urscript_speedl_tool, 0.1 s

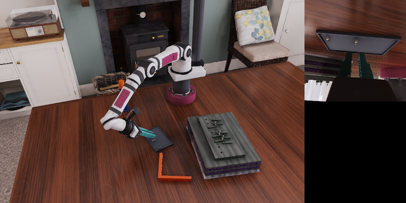R -44 800 834, 66 67 34, -46 0 89, 12. Camera 1604, -3 59 81, 100 5 0

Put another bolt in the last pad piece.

speedl(in_tool([0.000, 0.000, 0.000, 0.00, 0.00, 0.00]), a=5)
rq_move(217)
